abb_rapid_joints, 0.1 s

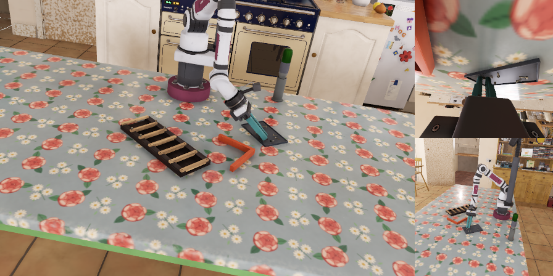R joints -26 49 127 100 52 -9, 269 304 17, 2 72 -69, -100 2 0, 7. Camera 1395 191 644, -86 -6 -51, -13 98 12
MoveAbsJ [-25.8,49.1,127.1,100.4,52.0,-8.9], vmax, fine, tool0;
g_MoveTo 6.7;

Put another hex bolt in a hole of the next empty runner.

MoveAbsJ [-25.8,49.3,127.0,100.5,52.1,-9.0], vmax, fine, tool0;
g_MoveTo 5.8;
